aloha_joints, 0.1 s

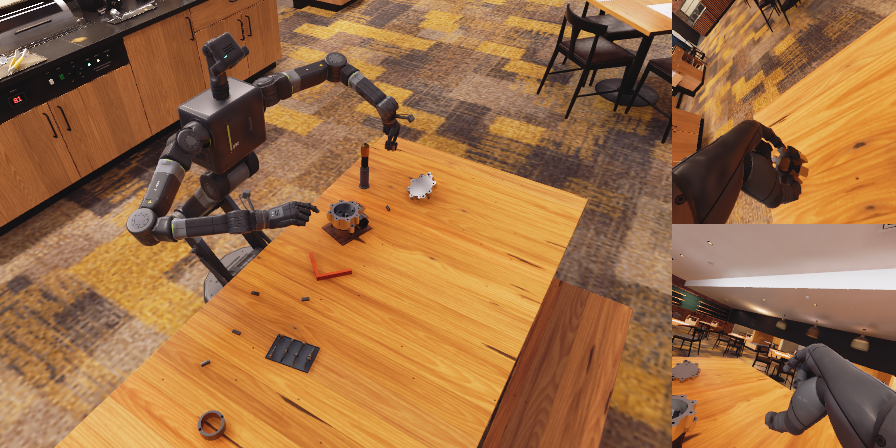R joints 40 66 -39 109 120 -19 -28, 515 -194 302, 37 67 -64, 64 31 70, 43, tips 15 7 124, 15 87 125, 6 44 74, -10 40 66, -21 39 60. L joints 102 70 -115 86 72 -88 115, 435 534 144, -3 -20 -98, 13 -97 19, 33, tips 15 -14 124, 15 -78 126, 6 -45 63, -10 -43 56, -22 -42 51. Torso joints 300. Base. Camera 1277 -1152 1383, -41 61 -67, 84 55 -2
[1.777, 1.218, -2.000, 1.501, 1.252, -1.535, 2.003, 0.34, 0.015, -0.014, 0.124, 0.015, -0.078, 0.126, 0.006, -0.045, 0.063, -0.010, -0.043, 0.056, -0.022, -0.042, 0.051, 0.704, 1.147, -0.683, 1.902, 2.090, -0.327, -0.492, 0.45, 0.015, 0.007, 0.124, 0.015, 0.087, 0.125, 0.006, 0.044, 0.074, -0.010, 0.040, 0.066, -0.021, 0.039, 0.060, 0.300, 0.000, 0.000, 0.000]

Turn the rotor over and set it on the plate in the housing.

[1.857, 1.191, -1.975, 1.517, 1.361, -1.566, 1.890, 0.18, 0.016, -0.029, 0.122, 0.016, -0.063, 0.123, 0.007, -0.045, 0.062, -0.011, -0.043, 0.055, -0.021, -0.042, 0.051, 0.480, 0.940, -0.402, 1.832, 2.290, -0.431, -0.838, 0.46, 0.015, 0.006, 0.124, 0.015, 0.087, 0.125, 0.006, 0.044, 0.074, -0.010, 0.040, 0.066, -0.021, 0.039, 0.060, 0.298, 0.000, 0.000, 0.000]
